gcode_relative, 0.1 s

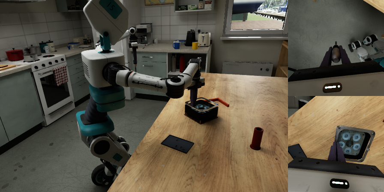R 503 -310 107, 0 0 -100, 100 7 0, 3. L 420 393 262, 0 -1 -100, -27 -96 1, 29. Base. Camera -238 -1196 650, 38 84 -39, 90 -43 -5

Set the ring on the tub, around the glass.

T1 G91 G1 X-0.6 Y0.6 Z-1.5 A-0.2 B-0.5 C0.0 S0.2
T2 G91 G1 X0.0 Y0.0 Z0.0 A0.0 B0.0 C0.0 S0.3
